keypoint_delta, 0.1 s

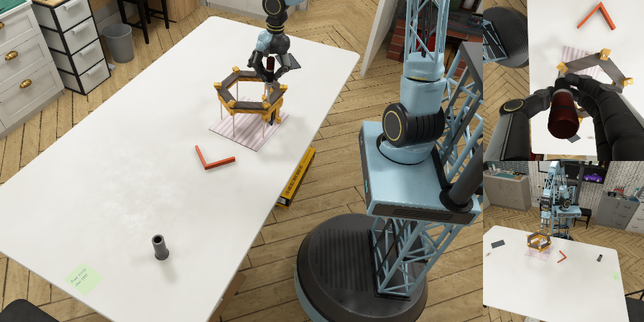R 109 819 1206, -3 100 1, -92 -3 40, 15, tips 0 -23 174, 30 11 175, 0 15 177, -30 95 176. Base. Camera 1154, 0 73 68, 100 0 0

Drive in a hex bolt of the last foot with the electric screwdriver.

R500502500488500507514501495t500519492i500488495m500482492r500500500 B500500500
